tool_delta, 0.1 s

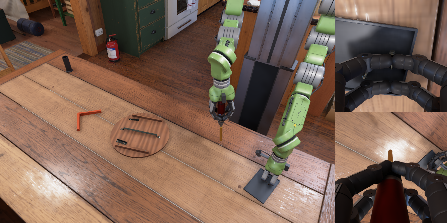R 213 663 699, 13 99 -6, 99 -13 1, 0, tips 20 -5 145, 18 6 145, -18 8 145, -18 -11 146. L 453 948 587, 3 100 -2, 63 0 78, 0, tips 19 7 130, 18 -6 130, -18 -7 130, -18 6 130. Base. Camera 1710, 0 68 74, 100 0 0

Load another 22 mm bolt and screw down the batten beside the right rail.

R500500499t499508496i500487494m500487493r500514493 L501501498500500500500t500497499i500505497m500505497r500495497 B500500500
